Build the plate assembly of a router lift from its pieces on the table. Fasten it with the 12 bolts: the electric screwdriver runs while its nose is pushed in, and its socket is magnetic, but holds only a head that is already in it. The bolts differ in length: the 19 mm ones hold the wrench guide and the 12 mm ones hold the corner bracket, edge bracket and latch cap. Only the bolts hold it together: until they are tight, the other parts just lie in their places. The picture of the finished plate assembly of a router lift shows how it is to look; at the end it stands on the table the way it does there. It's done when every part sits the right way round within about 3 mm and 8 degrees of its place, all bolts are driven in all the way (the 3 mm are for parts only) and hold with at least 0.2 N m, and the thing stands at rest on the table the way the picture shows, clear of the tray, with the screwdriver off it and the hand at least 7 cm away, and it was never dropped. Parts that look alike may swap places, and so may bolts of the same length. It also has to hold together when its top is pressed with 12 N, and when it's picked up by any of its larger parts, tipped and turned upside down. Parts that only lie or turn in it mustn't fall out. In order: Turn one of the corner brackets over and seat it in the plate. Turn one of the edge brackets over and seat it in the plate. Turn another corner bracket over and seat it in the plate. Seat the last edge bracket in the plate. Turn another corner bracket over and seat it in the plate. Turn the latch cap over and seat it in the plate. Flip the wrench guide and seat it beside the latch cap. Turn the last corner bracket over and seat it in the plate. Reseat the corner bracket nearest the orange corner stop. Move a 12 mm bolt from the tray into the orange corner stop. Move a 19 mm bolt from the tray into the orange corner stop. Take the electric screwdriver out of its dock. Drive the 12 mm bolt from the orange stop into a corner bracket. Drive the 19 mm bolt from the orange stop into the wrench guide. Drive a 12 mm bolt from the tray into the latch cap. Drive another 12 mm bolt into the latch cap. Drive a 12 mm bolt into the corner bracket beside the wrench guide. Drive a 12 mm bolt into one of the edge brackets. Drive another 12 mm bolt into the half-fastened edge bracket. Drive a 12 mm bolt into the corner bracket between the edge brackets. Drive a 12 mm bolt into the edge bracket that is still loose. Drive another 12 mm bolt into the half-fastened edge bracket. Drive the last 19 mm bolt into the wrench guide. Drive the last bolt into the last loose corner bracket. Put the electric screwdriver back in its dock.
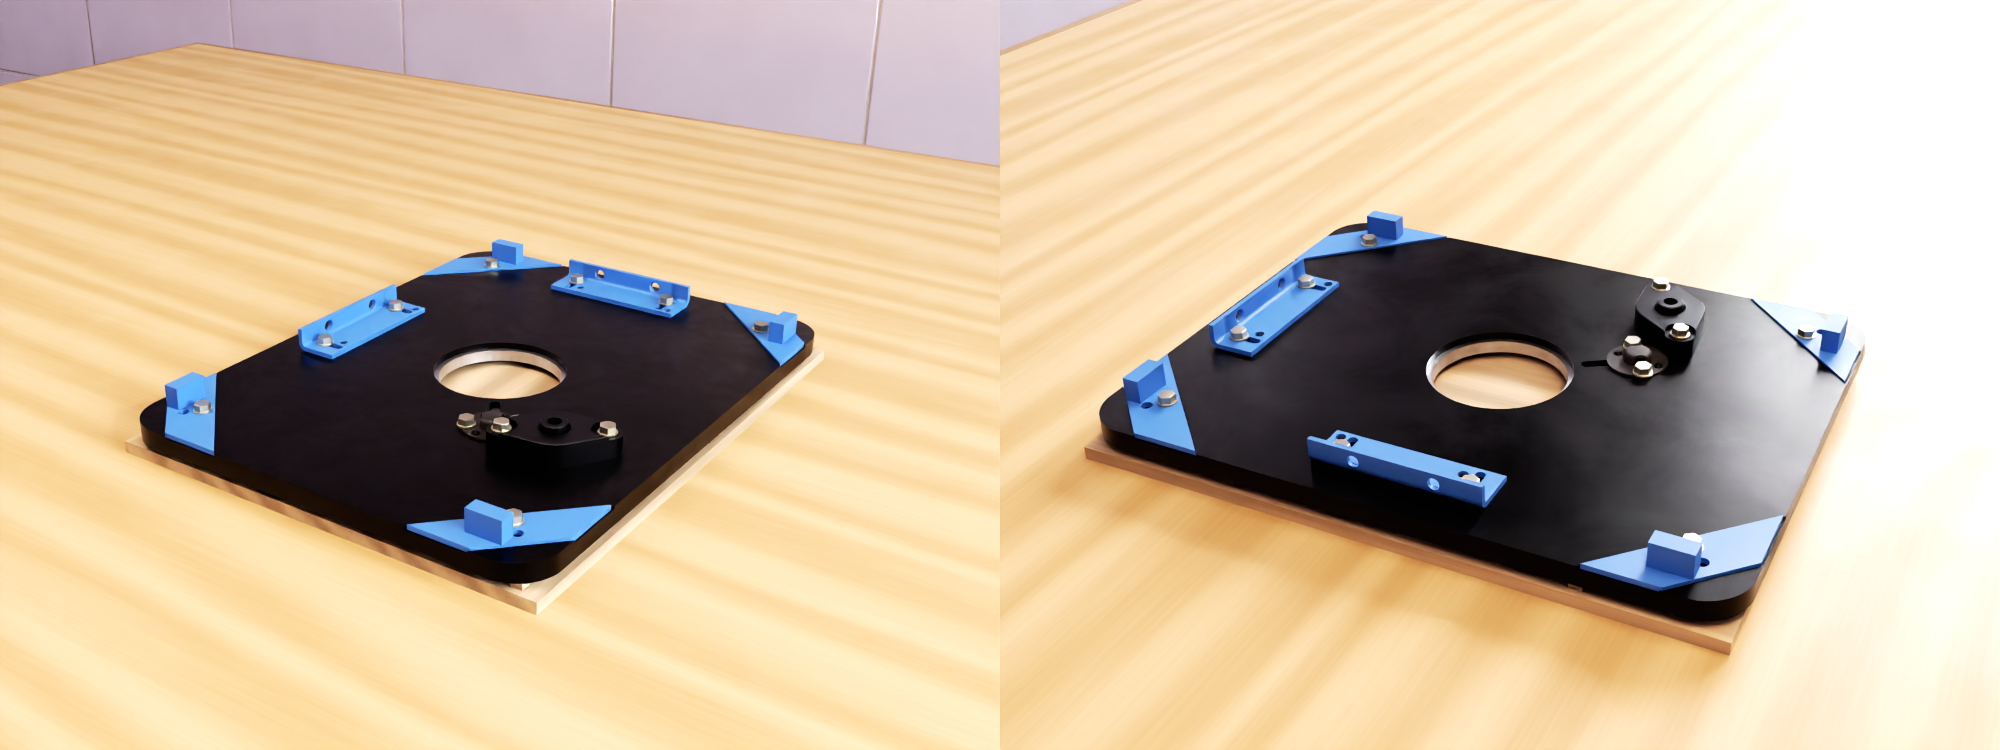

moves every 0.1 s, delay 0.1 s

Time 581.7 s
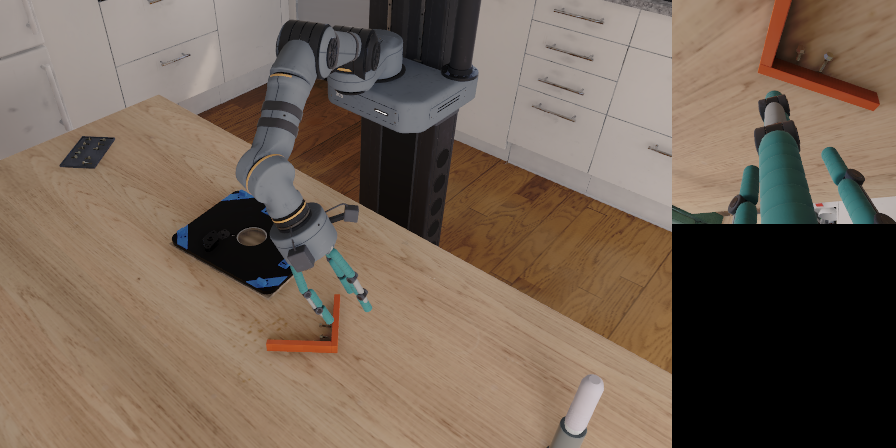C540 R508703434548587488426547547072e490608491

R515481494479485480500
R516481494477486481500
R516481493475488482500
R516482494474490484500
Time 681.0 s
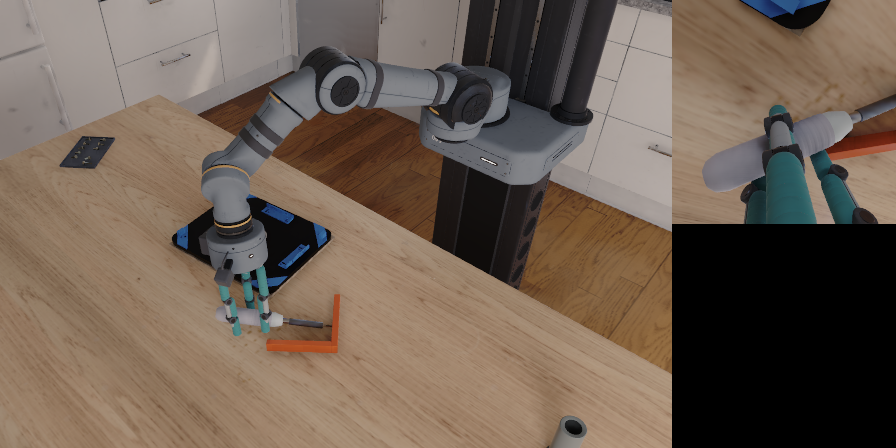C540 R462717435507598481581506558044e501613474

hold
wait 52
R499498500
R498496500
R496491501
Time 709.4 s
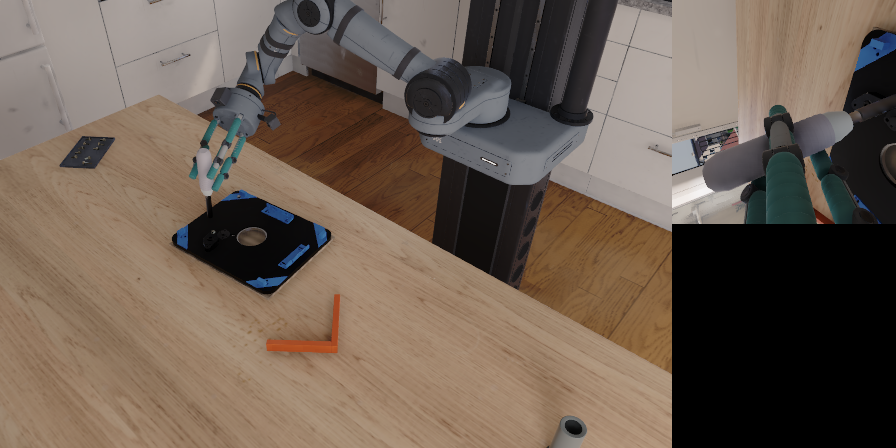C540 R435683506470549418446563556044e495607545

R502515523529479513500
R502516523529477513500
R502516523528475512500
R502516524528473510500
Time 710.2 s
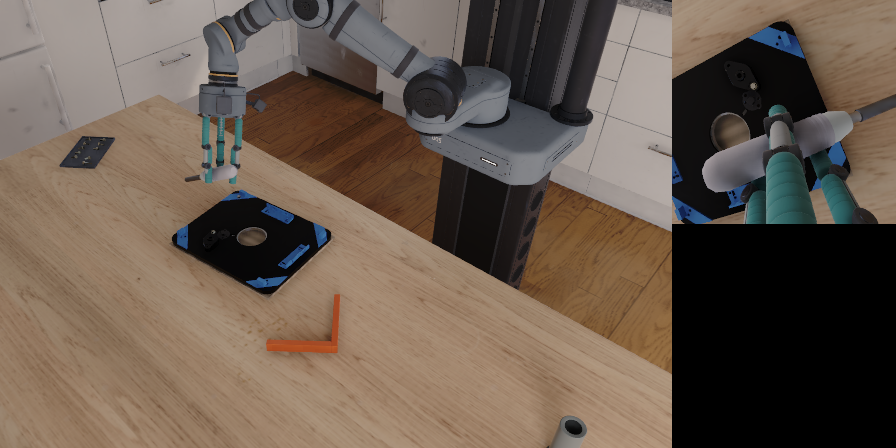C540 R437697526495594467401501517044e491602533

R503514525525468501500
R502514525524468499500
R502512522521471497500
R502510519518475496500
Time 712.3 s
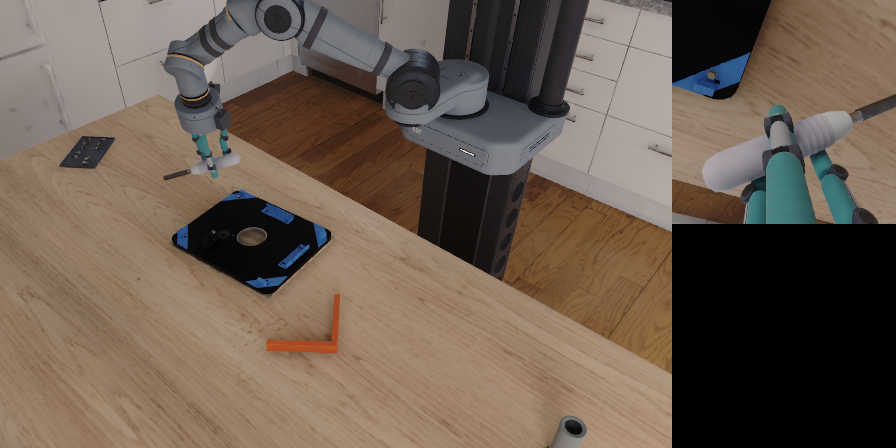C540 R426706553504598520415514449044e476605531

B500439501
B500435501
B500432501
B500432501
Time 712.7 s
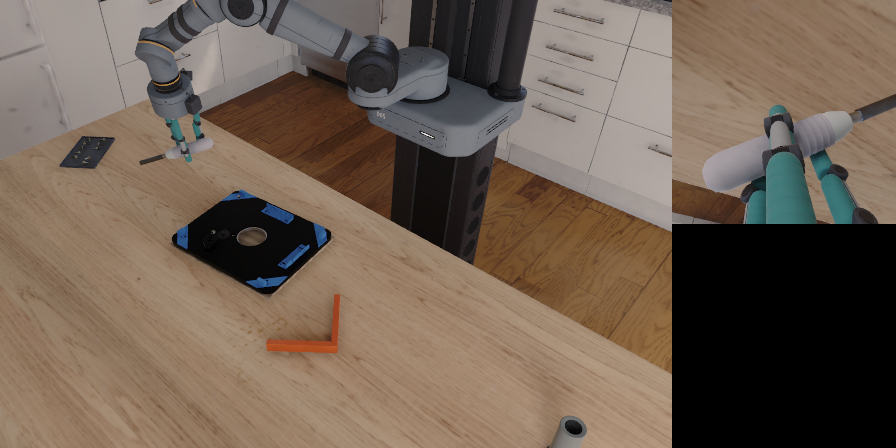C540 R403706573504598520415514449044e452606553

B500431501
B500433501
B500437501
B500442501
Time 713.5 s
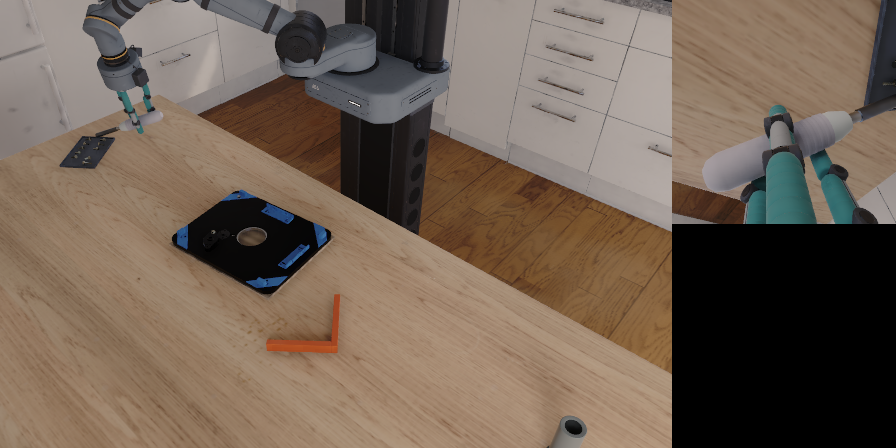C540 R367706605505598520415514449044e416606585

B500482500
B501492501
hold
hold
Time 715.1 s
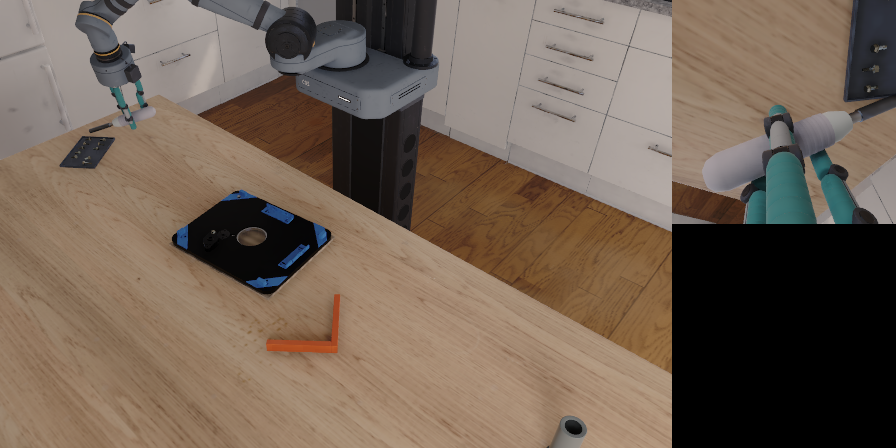C540 R363706608504598520416514448044e412606588

R502506501
R502507502
R502507501500501500500
R502506501
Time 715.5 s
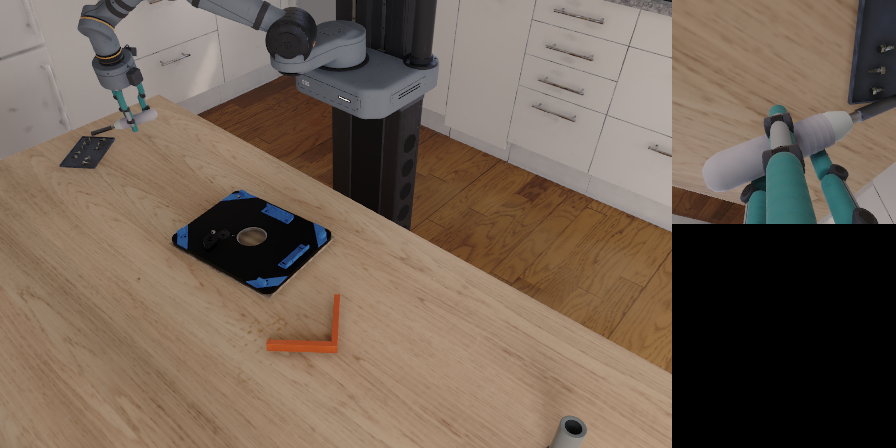C540 R364709609504598520415514449044e411607589

R501503500
hold
hold
hold
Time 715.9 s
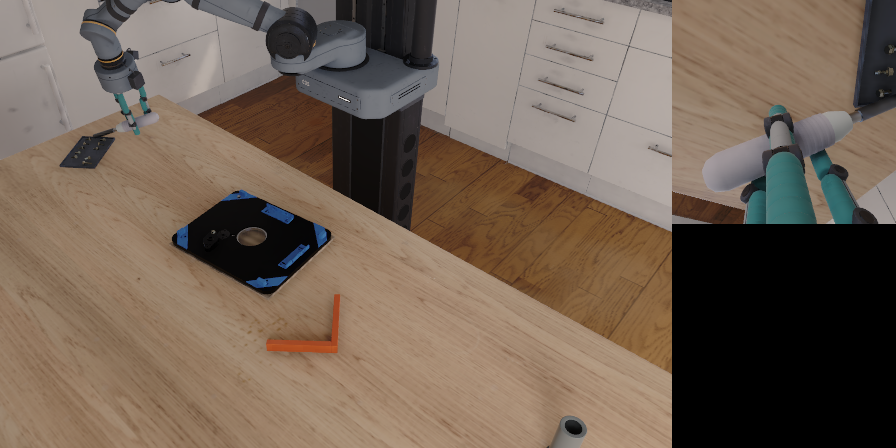C540 R365711609505598520415514449044e411608589

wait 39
R499499502500499500500
R497501506500496500500
R496503508500494501500
R496503506
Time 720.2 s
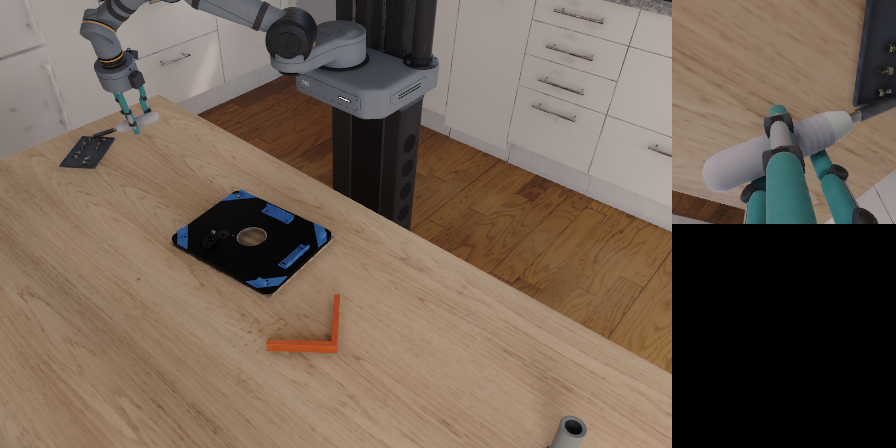C540 R364711610504598520417514446044e411608590

R497503502
R498503500
R499503500
hold
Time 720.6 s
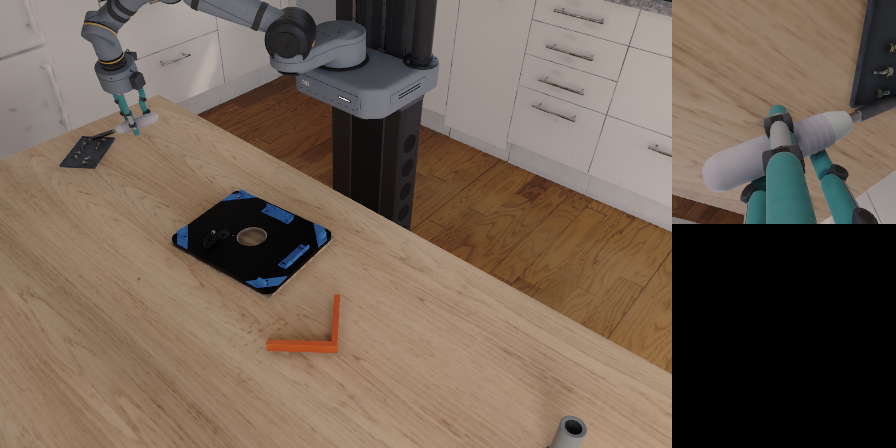C540 R363713611503598520418514444044e410609590

hold
hold
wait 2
R500500500
R500501500
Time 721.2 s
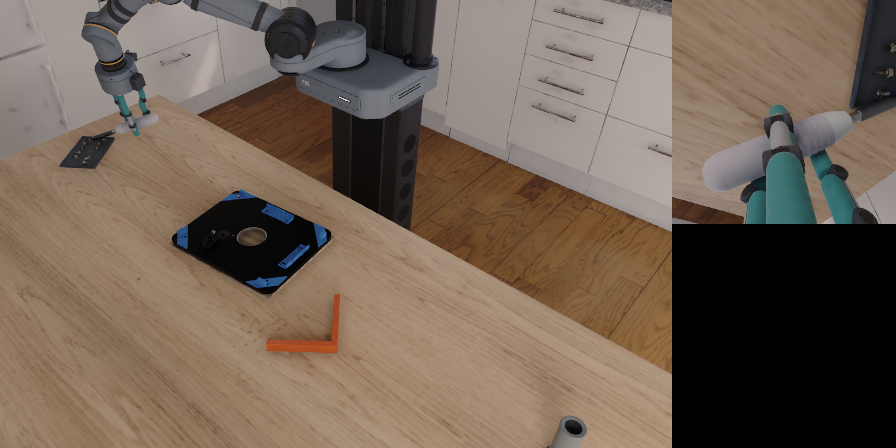C540 R363713611503598520418514444044e410609590

R500501500500500499500
hold
hold
hold
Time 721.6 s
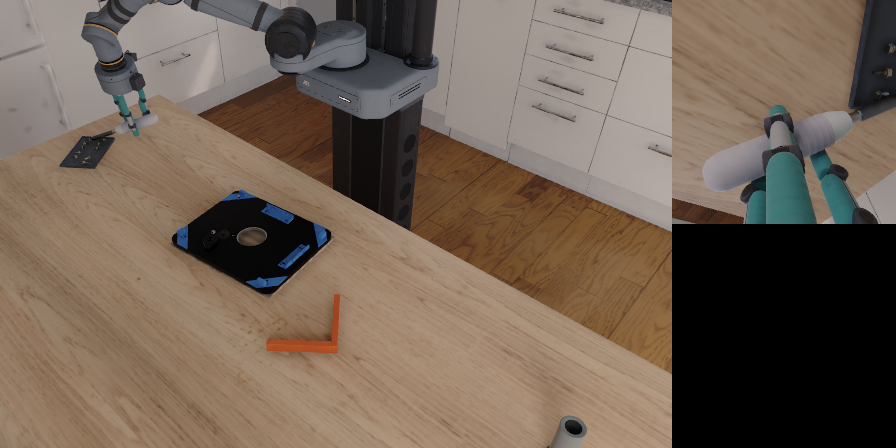C540 R363714611502598520418513444044e410610590

hold
R501501500
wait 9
R500499499
R499496497500502499500
R498495497500503499500
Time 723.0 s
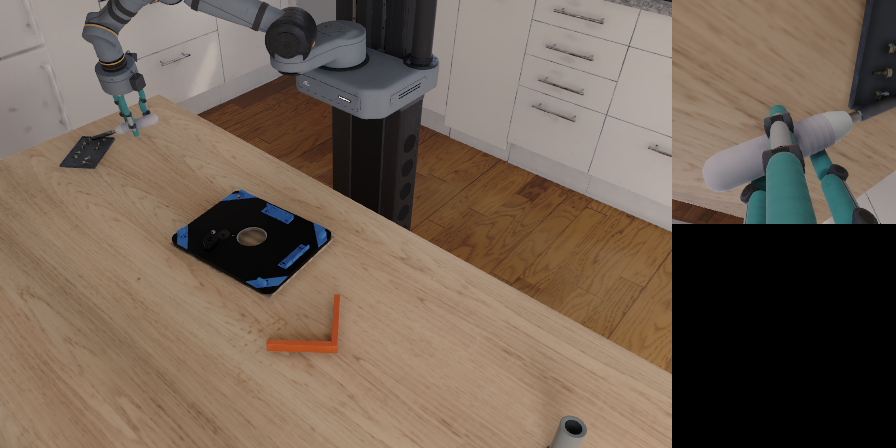C540 R363713611503598520418514445044e410610590

R496496498
R496498500
R495499500
R495499501
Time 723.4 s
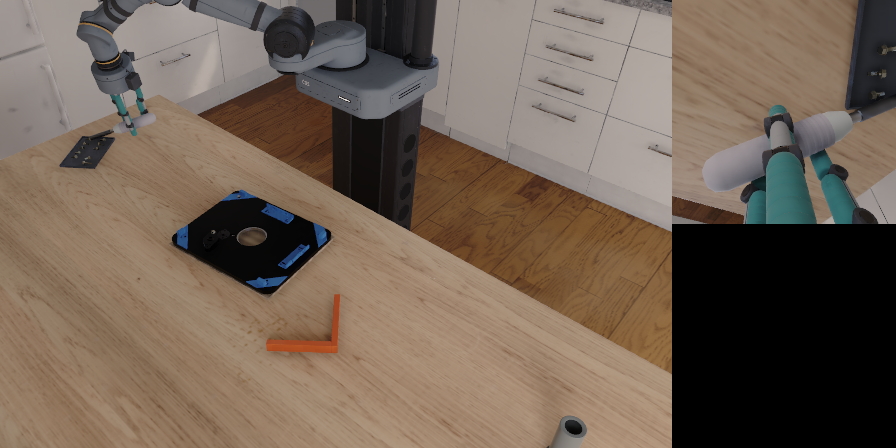C540 R361712610504598520417515447044e409610590

R495499500
R495499500
R495499500
R496499501
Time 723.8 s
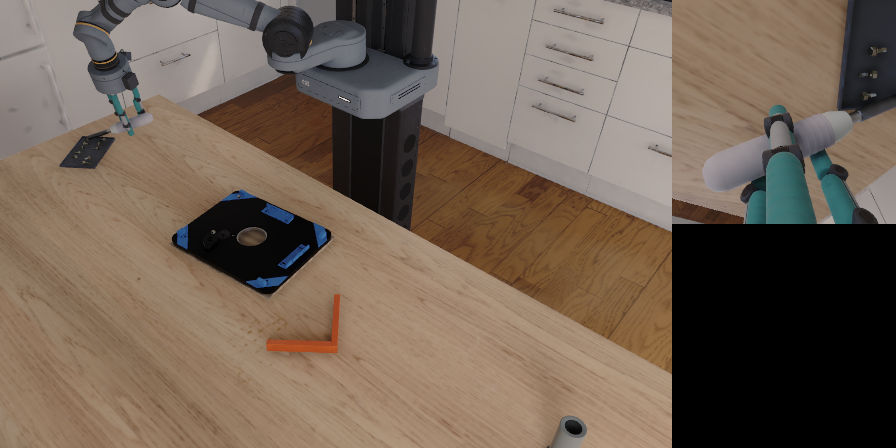C540 R359713610504598520417515447044e407612591

R496499500
hold
R499500499
R500501500
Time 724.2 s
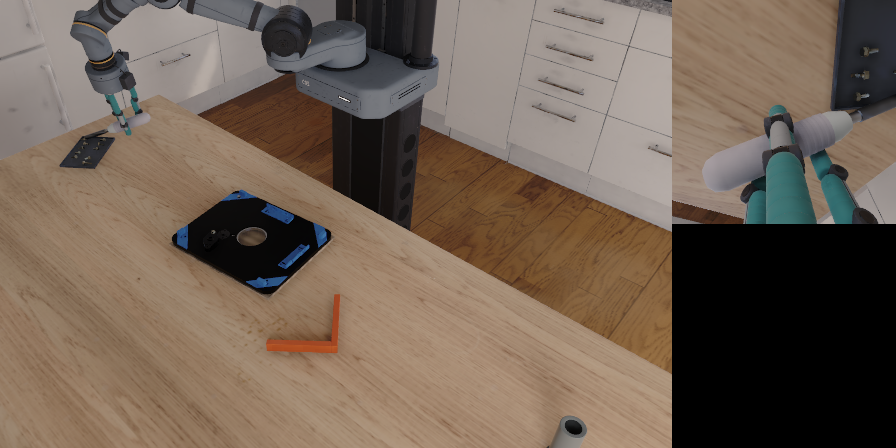C540 R358712611504598520417515447044e406612591

R500502500
hold
hold
hold
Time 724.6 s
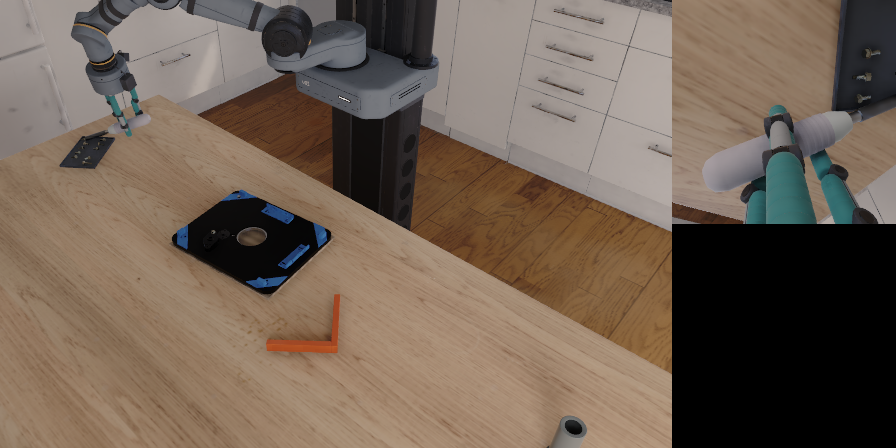C540 R358713610504598520417514447044e406613591

hold
hold
hold
hold
hold
hold
hold
hold
hold
hold
R500500500
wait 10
R499500500
R498501500
R496503500
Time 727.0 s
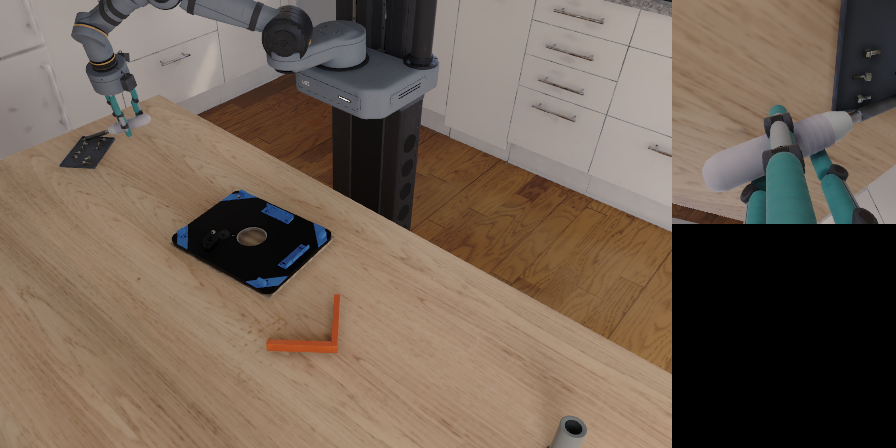C540 R358713610504598520417514447044e406613591

R495503500
R495503500
R496502500
R497502500
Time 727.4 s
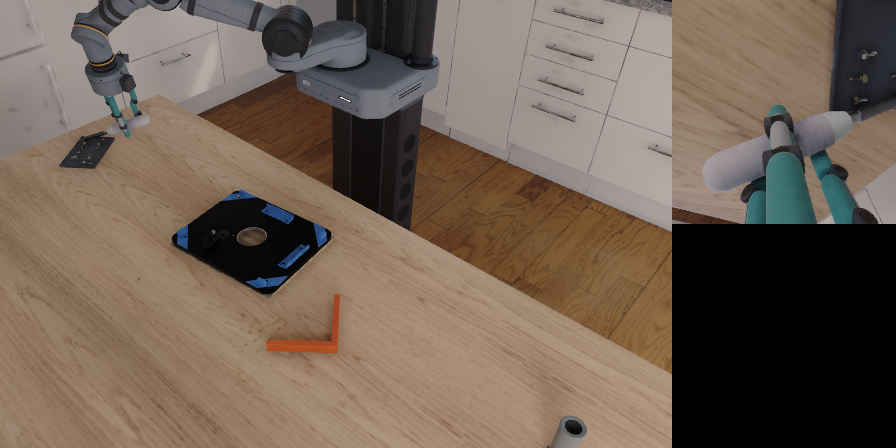C540 R357714610503598520417513447044e406613591

R498502500500500499500
R499502500
R501501500
R501499501
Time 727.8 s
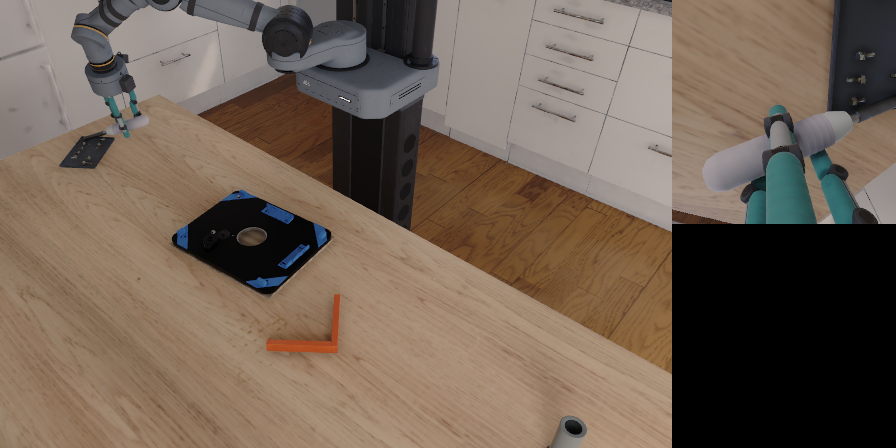C540 R357714610503598520417513446044e406613591

R501499501
hold
hold
hold
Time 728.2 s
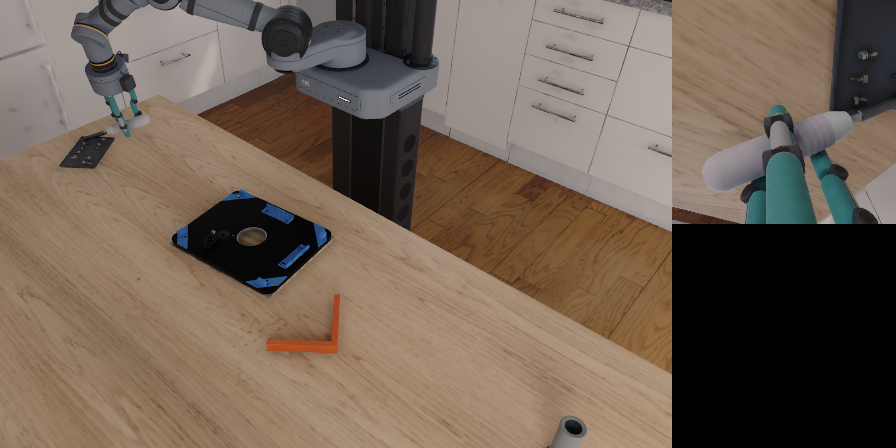C540 R357714610503598520417513446044e406613591

hold
hold
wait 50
R500499500
R502498500
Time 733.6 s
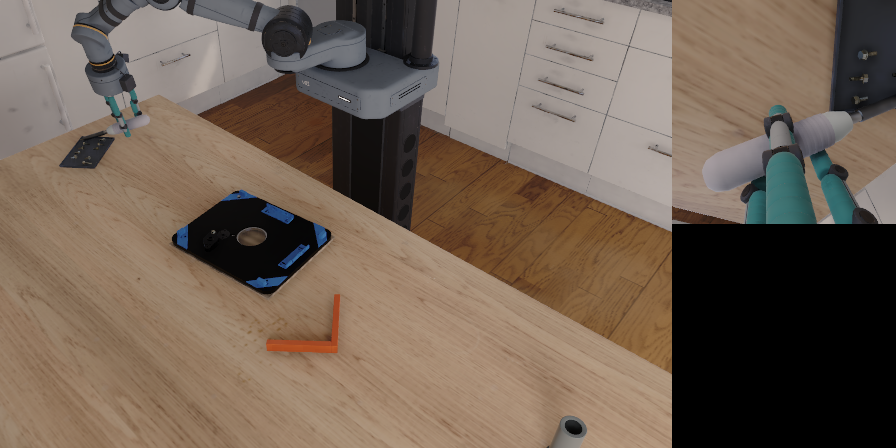C540 R357714610503598520417514446044e406613591

R503495499
R505489498
R508485494499501499500
R513482488497502497500
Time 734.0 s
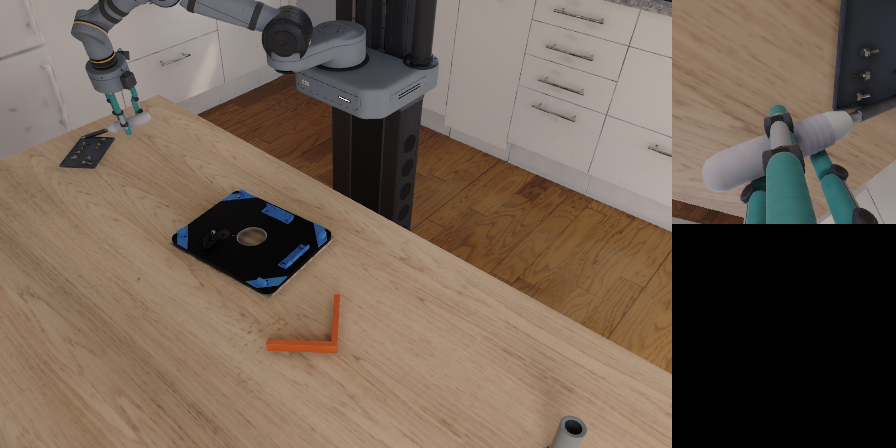C540 R359710609504598519416514447044e408610590

R518483479495503495500
R522483469492504494500
R527485462491505493500
R531486458490506491500e509491491
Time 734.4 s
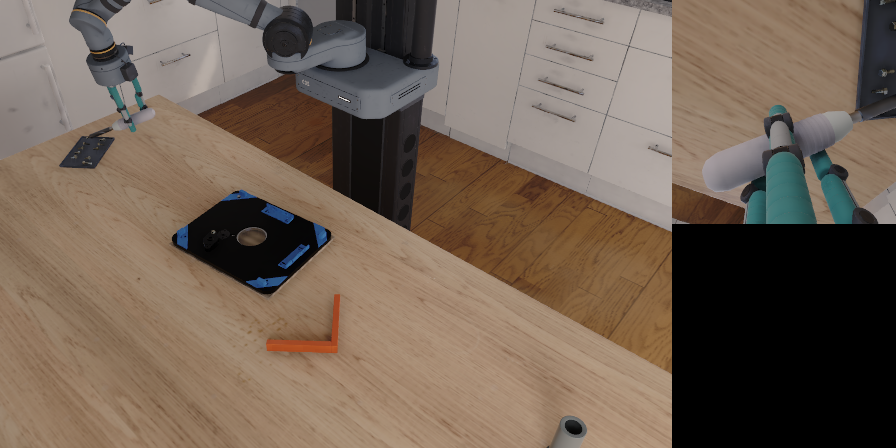C540 R368703597513599509415515450044e411603587

R533488458489506490500
R533489457489506489500
R531489458490506489500
R532489457491506488500
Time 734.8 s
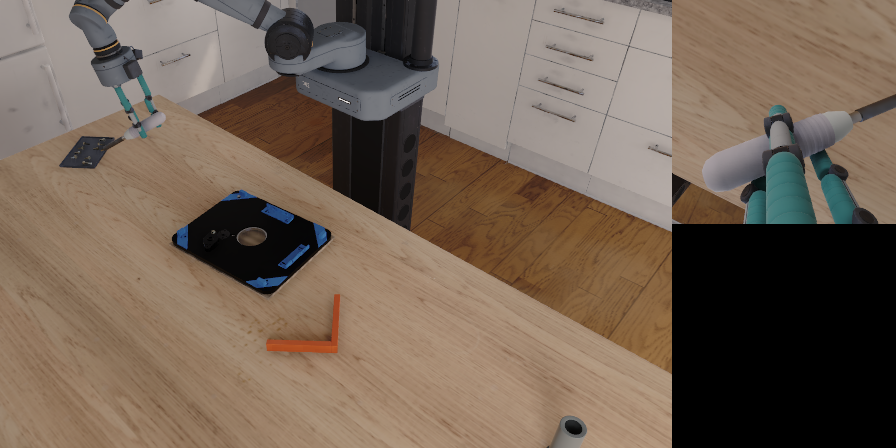C540 R382699579527596493413521455044e414600584

R532489457492506487500
R531489458492505487500
R531489458493505487500
R532488459493505486500
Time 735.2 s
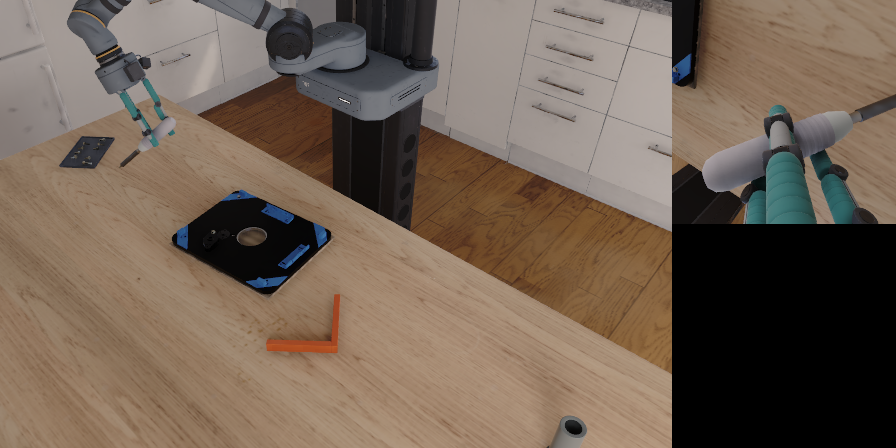C540 R395694561543588480415532459044e415600579

R532487459494505485500
R531486460495505485500
R531487460496504485500
R531488459496504484500e500512481
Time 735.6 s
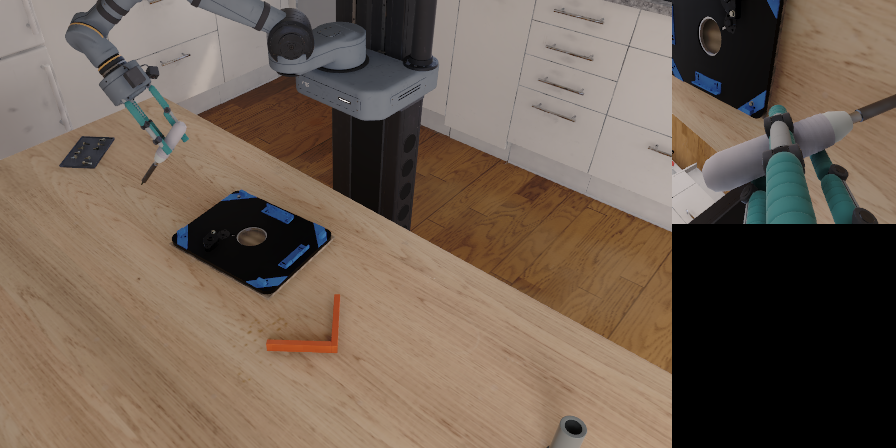C540 R409689543559575470421548462044e414602573

R531489459497503484500
R530489458497503484500
R530488458498502484500
R530487459499502484500
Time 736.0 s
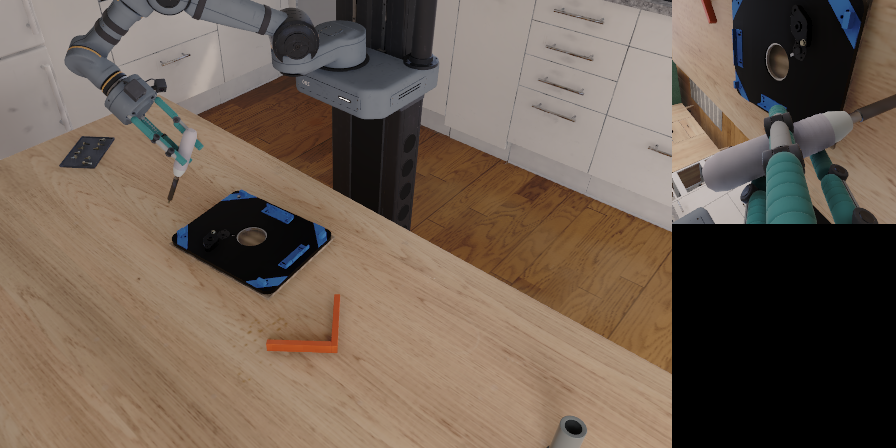C540 R422684525574557465433564462044e414608564

R531488459499501484500
R531488459499501483500
R527490463500501484500
R523494470500501487500
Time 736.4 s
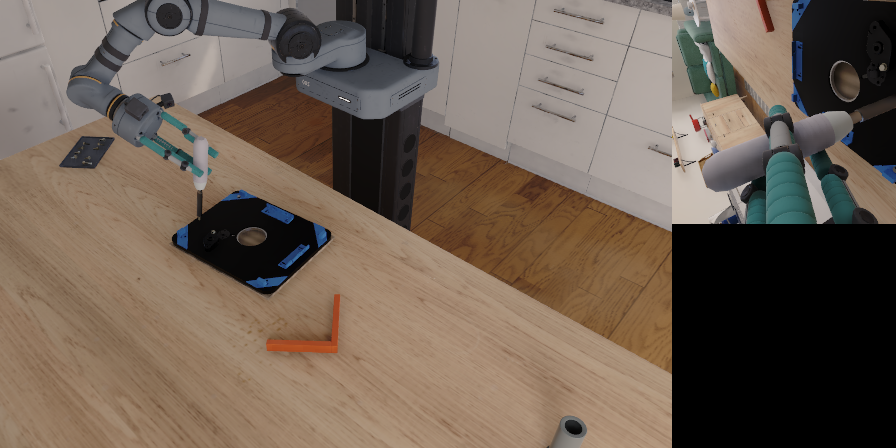C540 R435679508586538465450578463044e415616553

R518499478500501491500
R511503486500501494500
R505505493
R501505498
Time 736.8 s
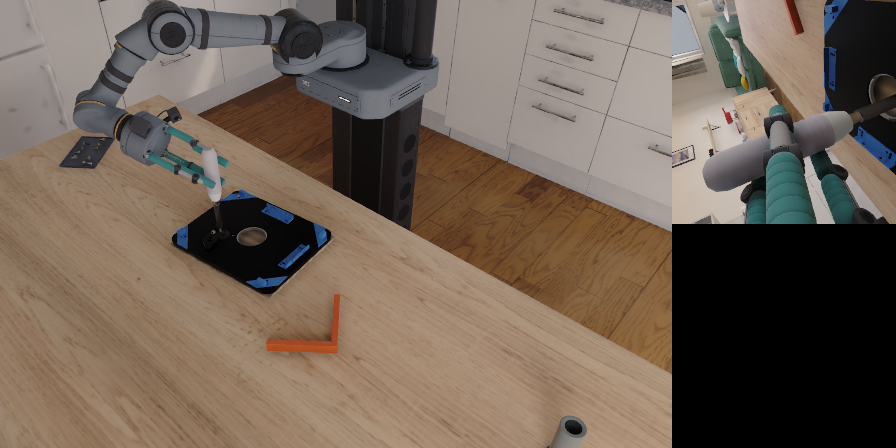C540 R440680500589529464458583463044e415621548

R500504500500500500500
hold
hold
hold
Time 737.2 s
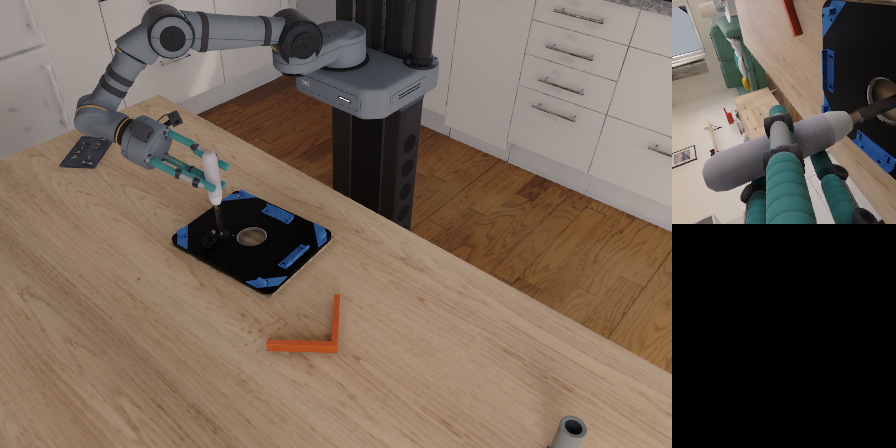C540 R440681500589529464458583463044e415622548

hold
hold
hold
hold
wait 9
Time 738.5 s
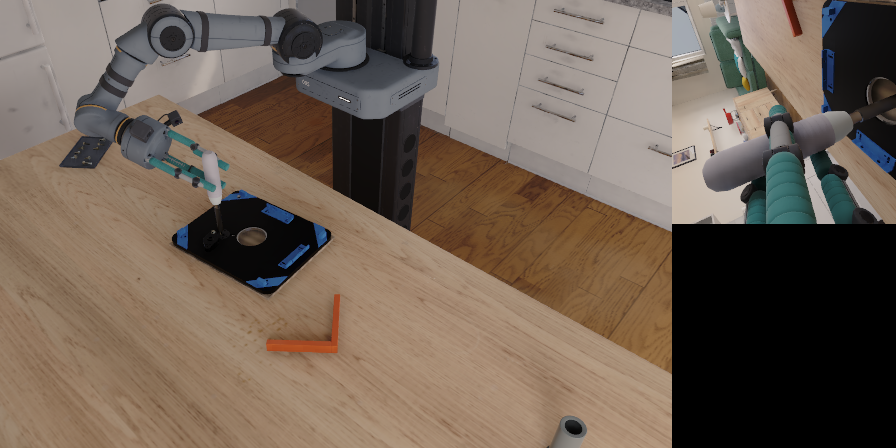C540 R440681500589529464458583463044e415622548

hold
hold
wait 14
R500502501
R500504501
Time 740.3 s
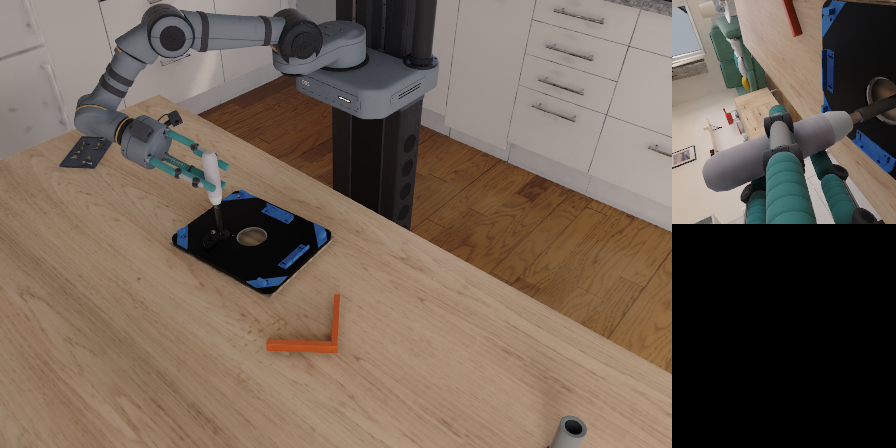C540 R440681500589529464458583463044e415622548

R500504500
R500503500
R500502500
R500502500
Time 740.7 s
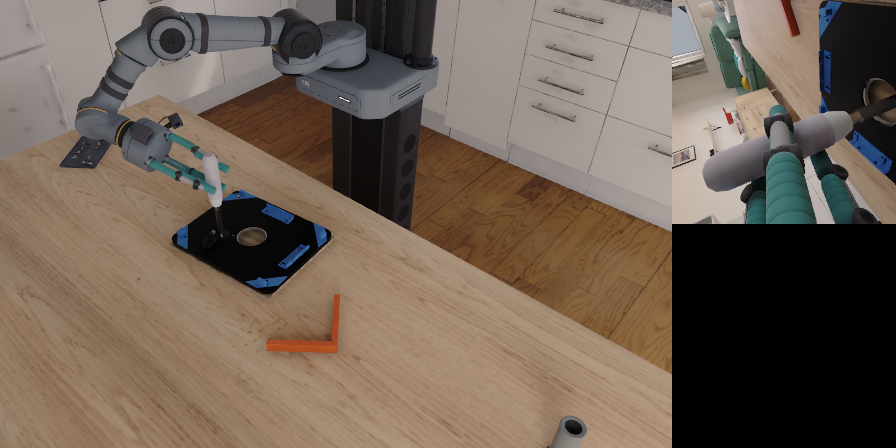C540 R440683501589529464458583463044e415624548

R500502500
hold
R500500500
hold
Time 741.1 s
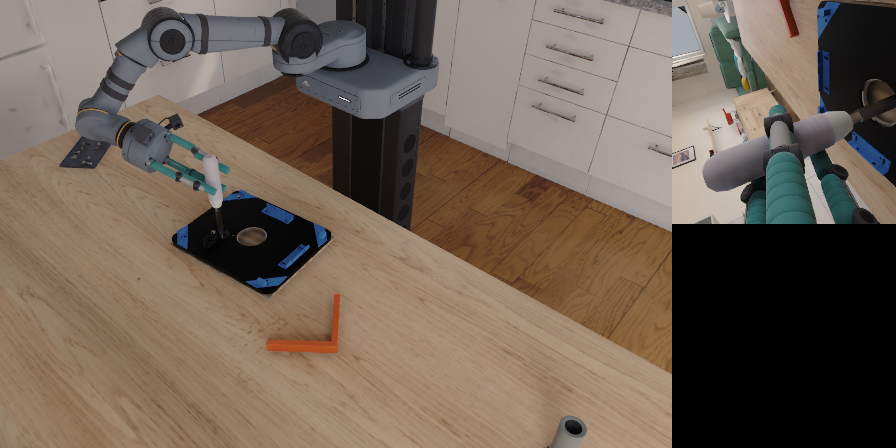C540 R440683501589529464458583463044e415624548

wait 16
R501500500
hold
R502500500
hold
hold
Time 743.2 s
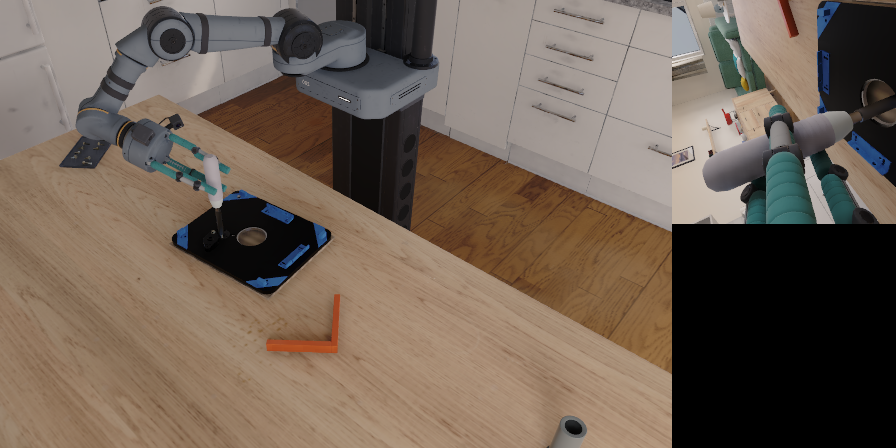C540 R441684501589529464458583463044e415623548

R501500500
hold
R500501499
hold
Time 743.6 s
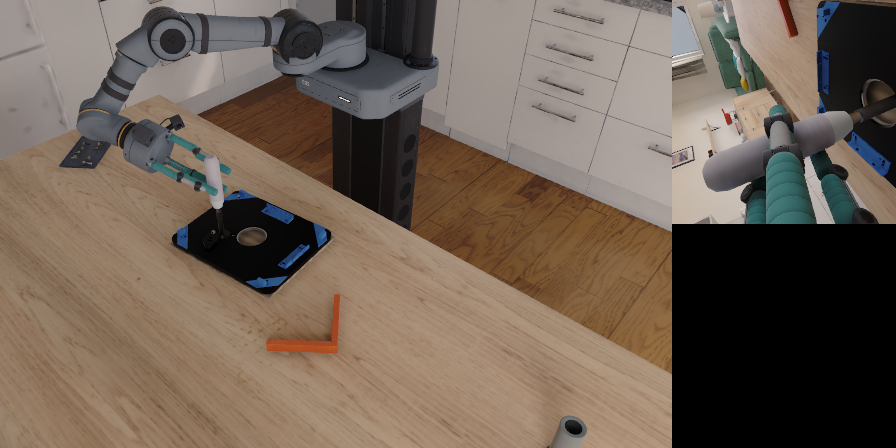C540 R441684501589529464458583463044e415624548

R500501500
hold
R500501501
hold
